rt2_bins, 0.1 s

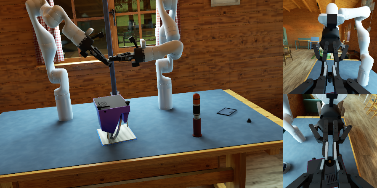R 428 -22 405, 0 68 -74, 100 0 0, 23. L 430 22 414, -1 -100 -5, -100 0 3, 10. Camera 1786 22 599, -96 8 -27, 11 99 -8

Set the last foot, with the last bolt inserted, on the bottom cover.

0 127 128 126 128 128 132 255 128 134 128 128 128 128 224
